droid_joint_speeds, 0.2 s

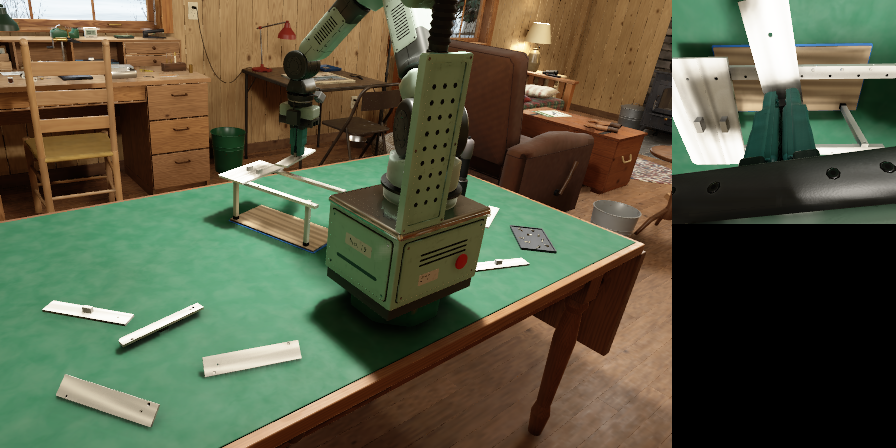R joints 26 37 32 110 -29 41 -95, 454 -40 965, 0 0 -100, -87 -49 0, 7. Camera -661 738 1392, 69 -58 -42, -61 -79 8

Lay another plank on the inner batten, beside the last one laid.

[-0.62, 0.20, -0.24, -0.23, 0.05, -0.03, 0.89, 1.00]
